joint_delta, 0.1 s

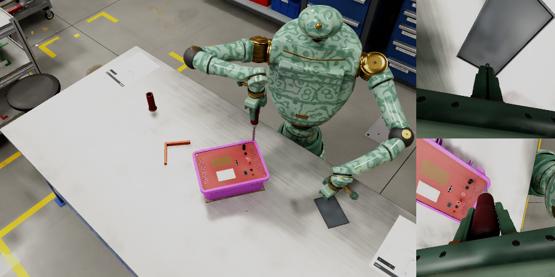R joints 116 52 -94 136 141 -109 42, 333 -189 309, 0 0 -100, -97 24 0, 35. L joints 65 35 -76 85 103 -96 -50, 489 178 50, -9 -13 -99, 81 -59 0, 2. Torso joints 326. Base. Camera 1463 47 1521, -60 -24 -76, -31 95 -6

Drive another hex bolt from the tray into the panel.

R502499500500502499501488 L501509508512517531646498 B500500500
